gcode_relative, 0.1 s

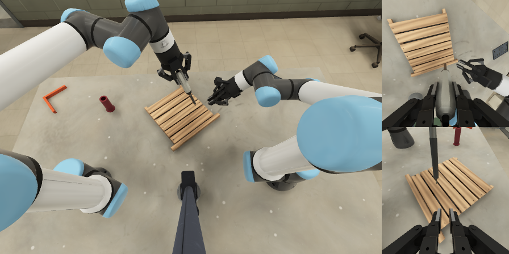R 394 -133 142, -3 69 -72, 100 2 -1, 15. L 380 9 318, -4 -31 -95, 39 -88 27, 27. Camera -97 -3 844, 45 -2 -89, -5 -100 0

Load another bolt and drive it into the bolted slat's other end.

T1 G91 G1 X8.6 Y-20.1 Z1.7 A-2.4 B0.2 C-2.1 S10.0
T2 G91 G1 X5.4 Y-26.8 Z-7.4 A3.5 B0.1 C-0.1 S16.8
